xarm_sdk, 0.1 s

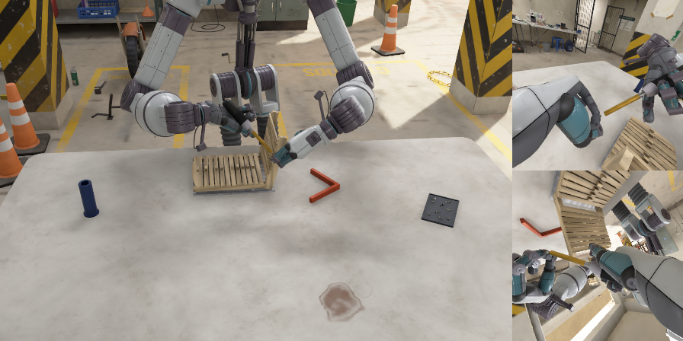R 495 -207 309, 36 89 26, -72 45 -53, 0, tips 84 118 98, 32 63 104, 7 52 90. L 576 -194 174, -58 -42 -69, -58 81 -1, 0, tips 24 -50 133, 28 -66 135, 9 -55 85. Base. Camera 1711 -815 966, -75 37 -54, 44 90 0
right.set_servo_cartesian([495.2, -207.1, 309.3, -63.9, 53.6, -0.5])
right.set_gripper_position(0)
right.move_thumb(83.9, 117.7, 97.8)
right.move_index(31.7, 63.3, 104.0)
right.move_middle(7.4, 52.4, 90.3)
left.set_servo_cartesian([576.1, -193.8, 174.2, -179.5, -46.2, -144.7])
left.set_gripper_position(0)
left.move_thumb(23.9, -49.8, 133.0)
left.move_index(27.6, -66.2, 135.1)
left.move_middle(9.0, -54.6, 85.0)
base.move(0.0, 0.0, 0.0)

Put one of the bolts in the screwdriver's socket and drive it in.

right.set_servo_cartesian([495.2, -206.9, 309.9, -64.3, 53.6, -0.8])
right.move_thumb(83.3, 117.6, 98.3)
right.move_index(31.7, 61.8, 99.3)
right.move_middle(7.4, 53.4, 84.3)
left.set_servo_cartesian([579.1, -192.0, 171.6, -179.5, -46.2, -144.7])
left.move_thumb(24.4, -49.8, 133.0)
left.move_index(27.7, -65.2, 135.1)
left.move_middle(9.0, -54.6, 88.0)
base.move(0.1, 0.0, 0.0)
